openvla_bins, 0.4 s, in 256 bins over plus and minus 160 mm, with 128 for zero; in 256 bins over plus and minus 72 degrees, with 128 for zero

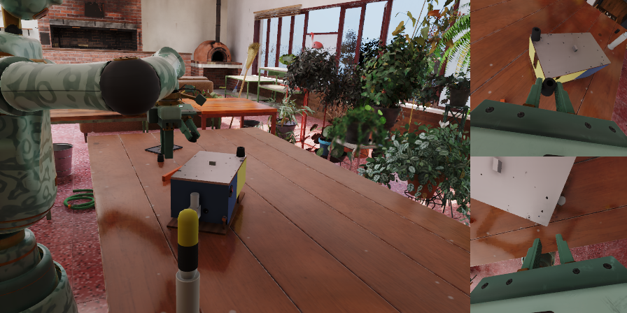R -172 -12 897, -4 96 29, 40 29 -87, 30. L -141 -70 1175, 52 79 -32, -64 12 -75, 26. Base. Camera 459, 4 -96 -29

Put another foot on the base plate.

128 128 128 128 128 128 68 150 144 107 124 133 116 0 128 128 128
